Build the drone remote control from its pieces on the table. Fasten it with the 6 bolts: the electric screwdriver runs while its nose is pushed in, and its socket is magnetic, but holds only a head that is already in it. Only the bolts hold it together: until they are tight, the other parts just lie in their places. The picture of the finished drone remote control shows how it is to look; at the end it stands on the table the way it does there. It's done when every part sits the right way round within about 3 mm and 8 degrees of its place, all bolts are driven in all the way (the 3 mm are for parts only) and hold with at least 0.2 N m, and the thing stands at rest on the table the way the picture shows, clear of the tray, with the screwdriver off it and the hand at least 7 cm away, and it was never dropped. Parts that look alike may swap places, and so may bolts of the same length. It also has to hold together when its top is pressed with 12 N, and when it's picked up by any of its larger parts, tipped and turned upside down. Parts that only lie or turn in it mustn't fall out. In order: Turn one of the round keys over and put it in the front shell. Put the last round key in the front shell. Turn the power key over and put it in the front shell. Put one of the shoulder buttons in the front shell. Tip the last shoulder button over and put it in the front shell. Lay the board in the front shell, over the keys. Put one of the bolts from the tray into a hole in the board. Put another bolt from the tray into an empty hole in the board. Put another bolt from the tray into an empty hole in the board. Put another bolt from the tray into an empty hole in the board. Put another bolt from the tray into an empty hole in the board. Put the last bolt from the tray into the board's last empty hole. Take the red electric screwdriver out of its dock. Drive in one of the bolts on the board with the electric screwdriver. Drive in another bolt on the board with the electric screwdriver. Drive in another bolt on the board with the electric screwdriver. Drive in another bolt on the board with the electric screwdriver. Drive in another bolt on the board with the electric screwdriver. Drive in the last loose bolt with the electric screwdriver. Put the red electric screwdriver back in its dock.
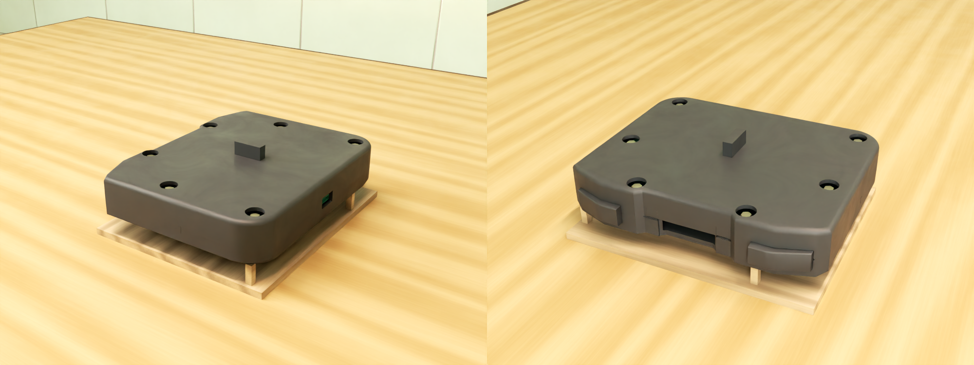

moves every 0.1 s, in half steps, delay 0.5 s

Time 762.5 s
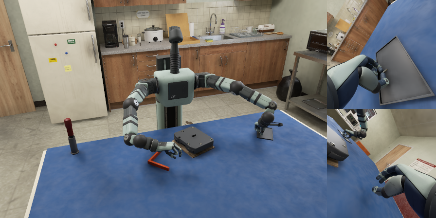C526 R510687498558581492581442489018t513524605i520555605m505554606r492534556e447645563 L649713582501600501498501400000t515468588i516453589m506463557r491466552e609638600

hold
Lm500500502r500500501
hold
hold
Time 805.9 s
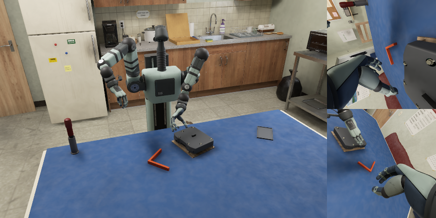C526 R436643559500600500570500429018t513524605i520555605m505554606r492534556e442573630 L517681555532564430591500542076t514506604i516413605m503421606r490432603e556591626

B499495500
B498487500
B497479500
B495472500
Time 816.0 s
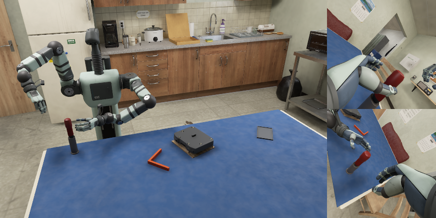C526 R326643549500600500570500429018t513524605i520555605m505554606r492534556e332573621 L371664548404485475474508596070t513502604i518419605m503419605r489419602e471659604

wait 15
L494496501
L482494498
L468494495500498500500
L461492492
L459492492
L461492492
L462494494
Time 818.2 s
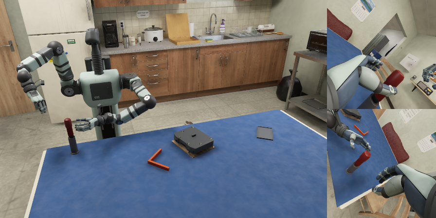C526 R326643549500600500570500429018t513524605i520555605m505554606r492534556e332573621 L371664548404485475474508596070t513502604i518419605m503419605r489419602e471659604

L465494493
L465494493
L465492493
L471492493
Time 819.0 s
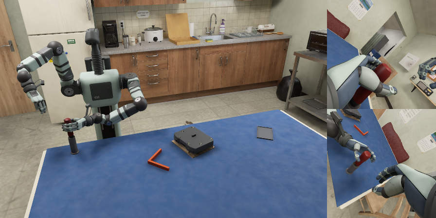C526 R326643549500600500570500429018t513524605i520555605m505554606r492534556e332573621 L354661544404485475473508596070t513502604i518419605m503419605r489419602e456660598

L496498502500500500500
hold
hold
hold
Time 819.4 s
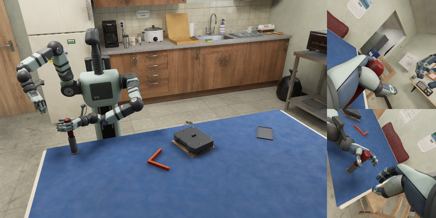C526 R326643549500600500570500429018t513524605i520555605m505554606r492534556e332573621 L349660543404485475473508596070t513502604i518419605m503419605r489419602e451659596

hold
hold
hold
Lt499502500i499498500m500507499r500503500
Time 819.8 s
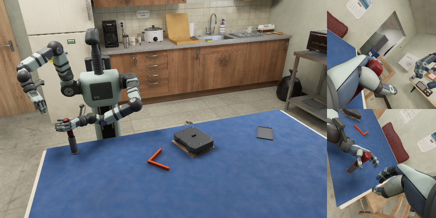C526 R326643549500600500570500429018t513524605i520555605m505554606r492534556e332573621 L347660542405484475473508596070t513502604i518419605m503419605r489419602e449660596

Lt500504500i498496500m500524491r500517497
Lt500506500i496496500m501539474r501539482
Lt500506499i496495499m502536462r502543462
Li497496499r502529458
Lt500503499
Lm500502492r501502486
Lt500501500m500502493r501502487
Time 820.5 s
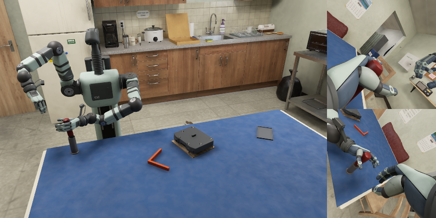C526 R326643549500600500570500429018t513524605i520555605m505554606r492534556e332573621 L347660542405484475473508596067t513504604i516416605m503434601r489429601e449660596

Lm500502492r501501486
Lm500502491r500501485
Lt500498501i500502501m501502490r500501486
Li500505501m501502491r500502488
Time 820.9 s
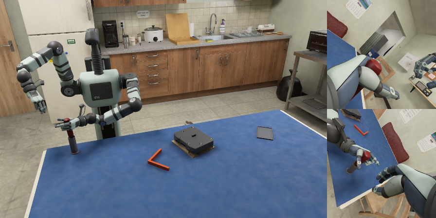C526 R325643549500600500570500429018t513524605i520555605m505554606r492534556e332573621 L347660542405484475474508596062t513511603i513411604m505462571r491465568e449660596

Lm501502492
Lt499497501i500504501m500502492
Lt499497501i500505500
Li500506500
hold
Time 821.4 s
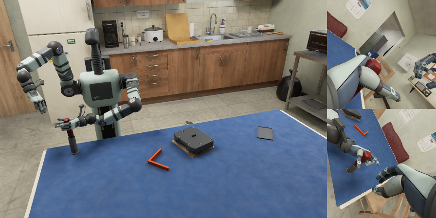C526 R325643549500600500570500429018t513524605i520555605m505554606r492534556e332573621 L347660542405483475474509596064t513514602i513412604m505461570r491465567e449660596

Li500505500
Li500506500
Li500506500
Li499505500
Li499506500
Li500505500
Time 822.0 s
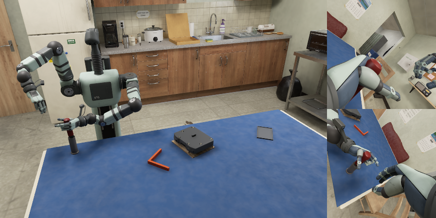C526 R326643549500600500570500429018t513524605i520555605m505554606r492534556e332573621 L347660542405483475474509596059t513513603i513422605m505461570r491465567e449660596

Li500505500
Li500505500
Li500505500
Li500505500
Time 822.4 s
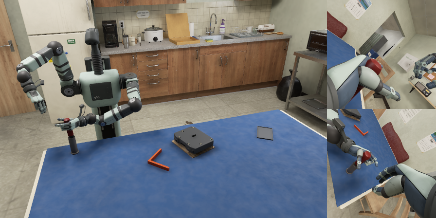C526 R326643549500600500570500429018t513524605i520555605m505554606r492534556e332573621 L347660542405483475474509596055t513513603i513428605m505461570r491465567e449660596

Li500505500
Li500505500
Li500505500
Li500505500
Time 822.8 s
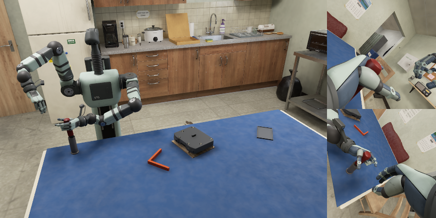C526 R326643549500600500570500429018t513524605i520555605m505554606r492534556e332573621 L347660542405483475474509596052t513513603i513434605m505461570r491465567e449660596

Li500505500
Li500505500
Li500505500
Li500505500
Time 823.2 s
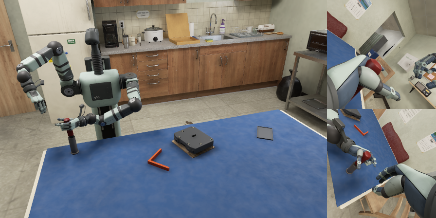C526 R326643549500600500570500429018t513524605i520555605m505554606r492534556e332573621 L347660542405483475474509596050t514513603i513440605m505461570r491465567e449660596

Li500505500
Li500505500
Li501506500
Li501506500
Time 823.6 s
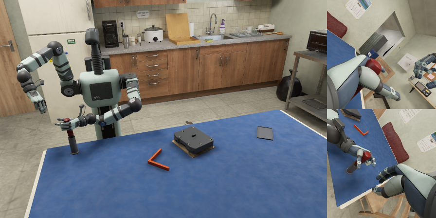C526 R326643549500600500570500429018t513524605i520555605m505554606r492534556e332573621 L347660542405483475474509596047t514513603i513445605m505461570r491465567e449660596

Lt500494502
Lt499485504i501507497
hold
Lt499485503i501509496
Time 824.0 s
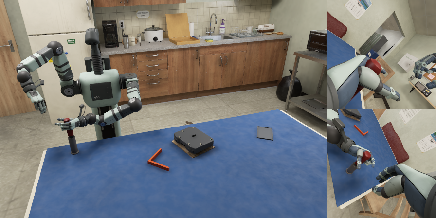C526 R326643549500600500570500429018t513524605i520555605m505554606r492534556e332573621 L347660542405483475474509596044t513512603i513451606m505461570r491465567e449660596

Lt499487502i501506497
Lt499488502i501506498
Li501505498
Lt499492501i501505498
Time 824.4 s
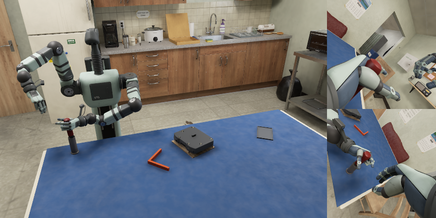C526 R326643549500600500570500429018t513524605i520555605m505554606r492534556e332573621 L347660542405483475474509596041t513511603i514454606m505461570r491465567e449660596

Lt499490501i501506497
Lt499489501
Lt498490501i501506497
L504492504t498490501
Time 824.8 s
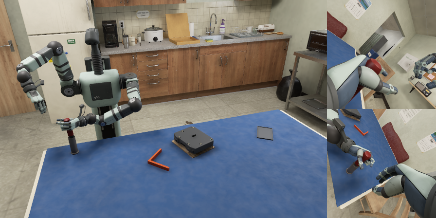C526 R325643549500600500570500429018t513524605i520555605m505554606r492534556e332573621 L347660542405483475474509596028t514501605i515461603m505461570r491465567e449660596

L502478504t498490501i501506497
L501460506t499489501
L501448506t499488501i501506498e510474497
L499444506t499487501i501506498
L502444504t499487501i501507497
L504444504t499486501i502510495
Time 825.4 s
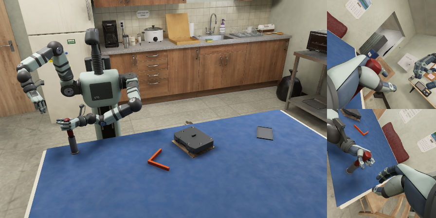C526 R326643549500600500570500429018t513524605i520555605m505554606r492534556e332573621 L347659542405483475474509596022t514497606i515463601m505461570r491465567e449660596

L504444502t500485500i502511494
L502442504t499484500i501510495
L502444504t500483500i502508496
L504450502t499484500
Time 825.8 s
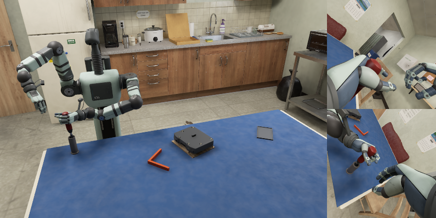C526 R326643549500600500570500429018t513524605i520555605m505554606r492534556e332573621 L347648542405483475473509596021t514495606i515462602m505461570r491465567e450655595

L502464502t499484500i502509496
L502476504t499483499i502510495
L502488504502500498500t498483499
Lt498482499i502513493
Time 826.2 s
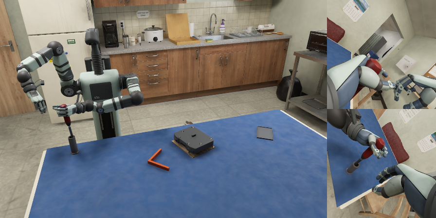C526 R326643549500600500570500429018t513524605i520555605m505554606r492534556e332573621 L347636542405483475473509596016t515491606i515464601m505461570r491465567e452648595

L502498502500500498500t498483499
Lt498482498i502512493
hold
Lt498482498i502512494
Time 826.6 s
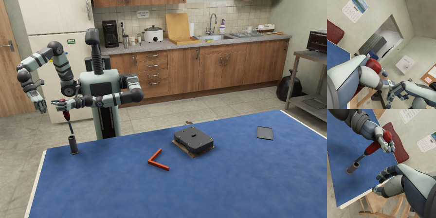C526 R326643549500600500570500429018t513524605i520555605m505554606r492534556e332573621 L347630542405484475473508596013t516488606i515463602m505461570r491465567e453643595

Li501510495
Lt498484498i502510495
Li502512494
hold
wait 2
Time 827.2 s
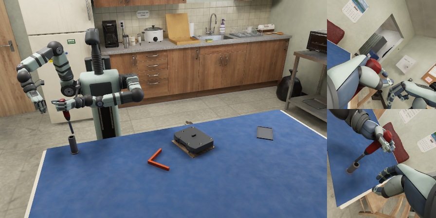C526 R326643549500600500570500429018t513524605i520555605m505554606r492534556e332573621 L347630542405484475473508596008t516483605i516464601m505461570r491465567e453642595

Li503513493
hold
hold
hold
Lt497485499
hold
hold
Lt497484498
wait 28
Rt500497501i500505502m500497498
Rt499486502i498515503m499487488
Rt500478501i496524501m499484473
Rt500470498i494527497m500486464
Ri495520496m501494472
Rt500485497i496512497m501498485
Rm500499495
Rm500500496
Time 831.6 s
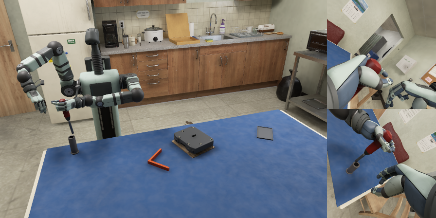C526 R326643549500600500570500429026t512517606i520564608m505546599r492534556e332573621 L347630542405484475473508596007t515482605i515464601m505461570r491465567e453642595

hold
hold
hold
L502492504
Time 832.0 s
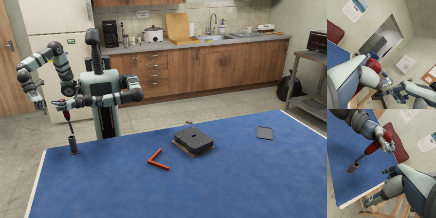C526 R326643549500600500570500429059t512491604i514589604m505536566r492534556e332573621 L347630542405484475473508596007t515482605i515464601m505461570r491465567e453642595

L500478504e500500500
Re498500496 L500460502
L502446502
L502430504
L502424504
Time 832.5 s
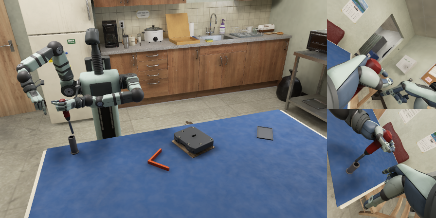C526 R326643549500600500570500429061t512489603i513588604m505536563r492534556e332573621 L347630542405484475473508596007t515482605i515464601m505461570r491465567e453642595

L501420506e494468501
L504430504
L504444502
L504462502
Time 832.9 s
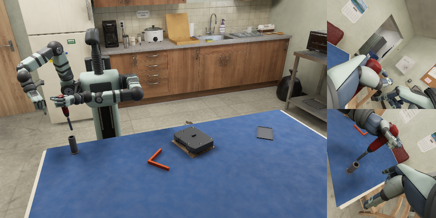C526 R326643549500600500570500429061t512489603i513588604m505536563r492534556e332573621 L347622542405484475473508596007t515482605i515464601m505461570r491465567e453639595

L502476504
hold
L502494502
hold
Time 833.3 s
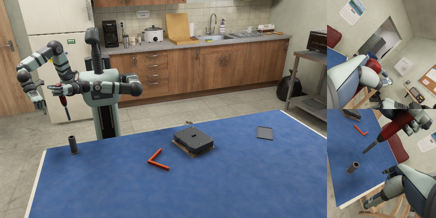C526 R326643549500600500570500429061t512489603i513588604m505536563r492534556e332572620 L347607542404484475473508596007t515482605i515464601m505461570r491465567e452632596

hold
L502498504
hold
hold
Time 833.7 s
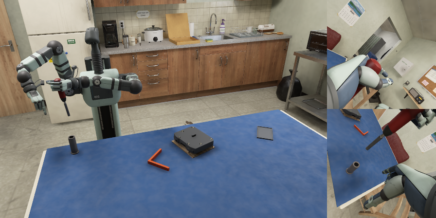C526 R326643549500600500570500429061t512489603i513588604m505536563r492534556e332572620 L347601542404485475473508596007t515482605i515464601m505461570r491465567e451629596

B500504500
B500512500
B500521500
B500529500
B499537500
B499544500
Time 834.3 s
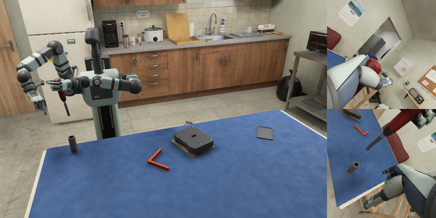C526 R326643549500600500570500429061t512489603i513588604m505536563r492534556e332572620 L347601542404485475473508596007t515482605i515464601m505461570r491465567e451629596

B500550501
B500556501
B499560500
B499564500
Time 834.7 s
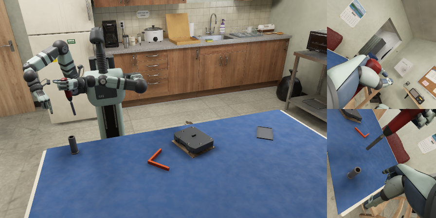C526 R336643552500600500570500429061t512489603i513588604m505536563r492534556e341572623 L357601545405484475473508596007t515482605i515464601m505461570r491465567e460629598

B499566500
B500569501
B500570501
B499570500
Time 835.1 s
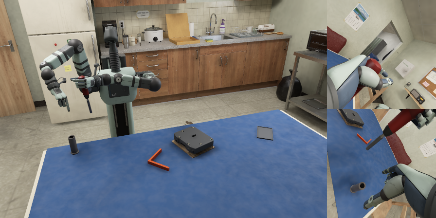C526 R358643558500600500570500429061t512489603i513588604m505536563r492534556e362572628 L379601551405485475473508596007t515482605i515464601m505461570r491465567e481629604

B499567500
B499564501
B499560501
B499556500
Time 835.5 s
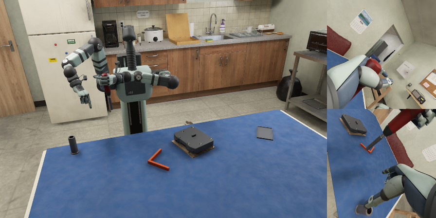C526 R387643566500600500570500429061t512489603i513588604m505536563r492534556e390572636 L408601559405485474473508596007t515482605i515464601m505461570r491465567e509629611

B500551500
B500545500
B500538500
B500530500
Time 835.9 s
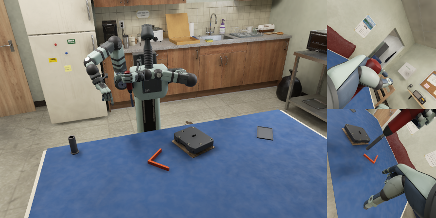C526 R416643573500600500570500429061t512489603i513588604m505536563r492534556e419572643 L437601566405484474473508596007t515482605i515464601m505461570r491465567e538629619

B500522500
B500513500
hold
hold
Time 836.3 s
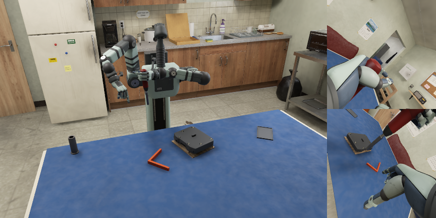C526 R437643579500600500570500429061t512489603i513588604m505536563r492534556e441572649 L459601572405484474473508596007t515482605i515464601m505461570r491465567e560629625

hold
hold
hold
hold
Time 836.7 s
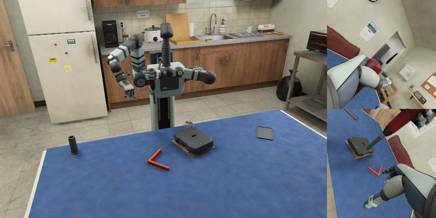C526 R445643581500600500570500429061t512489603i513588604m505536563r492534556e451572652 L467601574405484474473508596007t515482605i515464601m505461570r491465567e570629628

hold
hold
hold
hold
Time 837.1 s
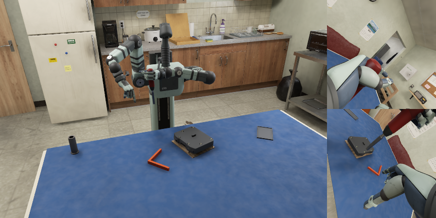C526 R444643581500600500570500429061t512489603i513588604m505536563r492534556e451572652 L466601574405485474473508596007t515482605i515464601m505461570r491465567e570629628

hold
hold
hold
hold
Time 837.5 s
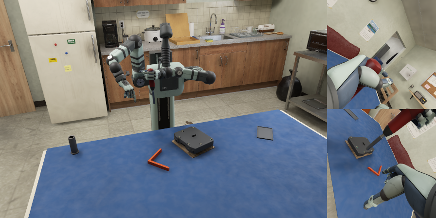C526 R444643581500600500570500429061t512489603i513588604m505536563r492534556e451572652 L466601574405485474473508596007t515482605i515464601m505461570r491465567e570629628

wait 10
L504498502
L516502500500492500500
L528508497500484500500
L543516496498478500500
L555520495498472500500
L561524494498468500500
R504500502t501502501i500498501 L563526492498466500500
R514508499498494500500t500505501i499495501e510506481 L563528490496466500500
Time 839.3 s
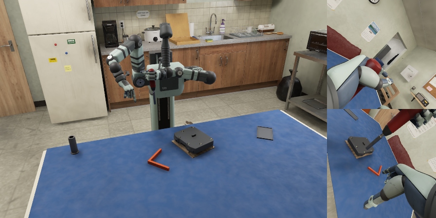C526 R444643581500600500570500429061t512489603i513588604m505536563r492534556e451572652 L468602573406484470469508595007t515482605i515464601m505461570r491465567e571629628

R530518497498486498500t500508501i499491499e519510466 L565530490496466500500
R551528489496478496500t500510497i500490494 L567532489498466502500
R568530485494472495500t500510494i500490490 L566534486498466502500
R576532483495468493500i500491488 L567540489498466500500
